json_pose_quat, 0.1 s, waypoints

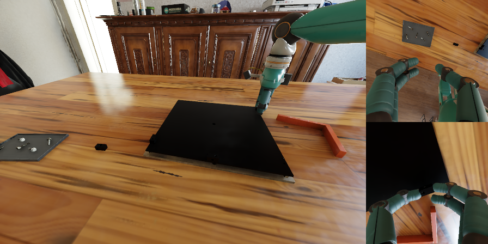R 582 -304 781, 0 0 -100, 81 -59 0, 17, tips 0 -18 129, 12 17 130, -12 14 129. L 423 331 997, 0 0 -100, 8 -100 0, 32, tips 0 25 145, 12 -24 146, -12 -24 147. Base. Camera 193 -6 1000, 84 -6 -54, -7 -100 0
{"right": {"position": [0.582, -0.304, 0.781], "rotation": [0.001, 0.893, 0.451, 0.000], "gripper": 0.017, "thumb": [0.000, -0.018, 0.129], "index": [0.012, 0.017, 0.130], "middle": [-0.012, 0.014, 0.129]}, "left": {"position": [0.423, 0.331, 0.997], "rotation": [0.000, 0.999, 0.038, 0.000], "gripper": 0.032, "thumb": [0.000, 0.025, 0.145], "index": [0.012, -0.024, 0.146], "middle": [-0.012, -0.024, 0.147]}, "base": [0.000, 0.000, 0.000]}

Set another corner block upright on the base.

{"right": {"position": [0.583, -0.304, 0.775], "rotation": [0.001, 0.894, 0.447, -0.001], "gripper": 0.002, "thumb": [0.000, -0.015, 0.128], "index": [0.012, 0.013, 0.128], "middle": [-0.012, 0.015, 0.130]}, "left": {"position": [0.423, 0.330, 0.997], "rotation": [0.000, 0.999, 0.043, 0.000], "thumb": [0.000, 0.025, 0.146], "middle": [-0.012, -0.023, 0.146]}}
